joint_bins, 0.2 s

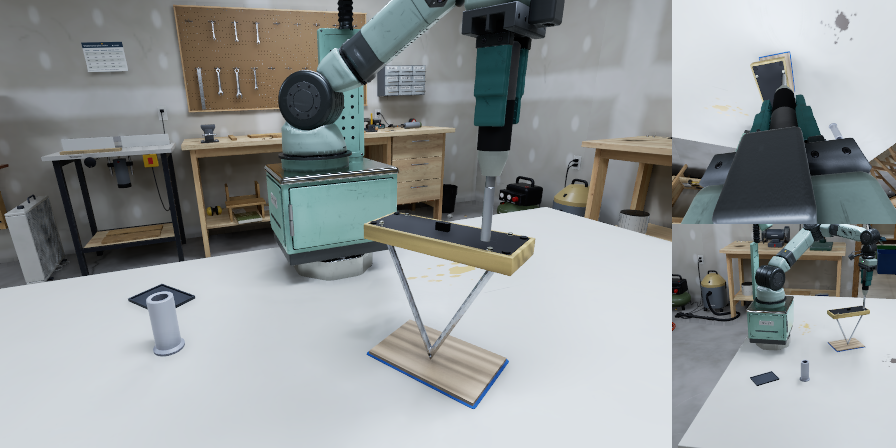R joints -56 55 -86 94 -125 -85 116, 481 37 356, 0 0 -100, 48 -87 0, 33. Camera 816 -258 370, -91 30 -30, 33 94 -4

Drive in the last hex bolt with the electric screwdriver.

118 118 116 144 119 129 119 0
